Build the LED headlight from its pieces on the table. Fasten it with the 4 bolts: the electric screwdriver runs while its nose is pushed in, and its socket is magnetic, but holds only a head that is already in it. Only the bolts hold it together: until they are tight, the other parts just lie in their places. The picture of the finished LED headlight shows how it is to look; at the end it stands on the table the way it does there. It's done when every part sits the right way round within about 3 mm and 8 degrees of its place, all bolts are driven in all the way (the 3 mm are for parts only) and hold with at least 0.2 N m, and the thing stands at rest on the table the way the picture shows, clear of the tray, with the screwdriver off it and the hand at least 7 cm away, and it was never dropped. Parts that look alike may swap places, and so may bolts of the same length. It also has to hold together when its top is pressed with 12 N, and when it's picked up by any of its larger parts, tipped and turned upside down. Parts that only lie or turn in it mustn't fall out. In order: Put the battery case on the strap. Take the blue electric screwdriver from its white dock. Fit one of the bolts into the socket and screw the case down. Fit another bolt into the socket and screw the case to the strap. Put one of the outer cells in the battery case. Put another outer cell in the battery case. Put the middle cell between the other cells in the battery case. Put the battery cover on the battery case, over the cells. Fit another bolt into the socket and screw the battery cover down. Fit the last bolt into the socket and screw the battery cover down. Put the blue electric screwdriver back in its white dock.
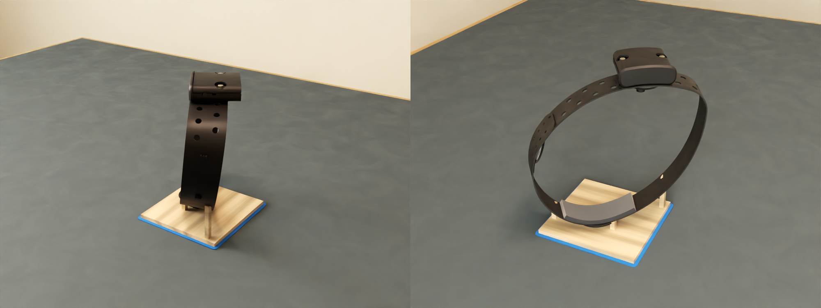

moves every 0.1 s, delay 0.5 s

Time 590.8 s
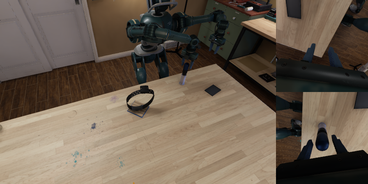C546 R594687502502600497572497431058e521615499 L650677532497600503448495585040e673635603

hold
hold
hold
hold
hold
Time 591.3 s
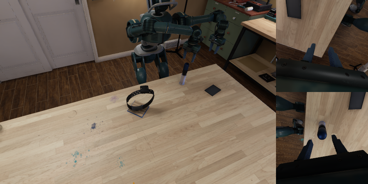C546 R594676502501600497572497431058e520612501 L650677532497600503448495585040e673635603

hold
hold
hold
hold
hold
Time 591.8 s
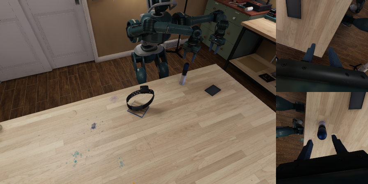C546 R594676502501600497572497431058e520612501 L650677532497600503448495585040e673635603

hold
hold
hold
hold
hold
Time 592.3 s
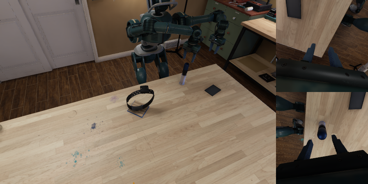C546 R594676502501600497572497431058e520612501 L650677532497600503448495585040e673635603

done
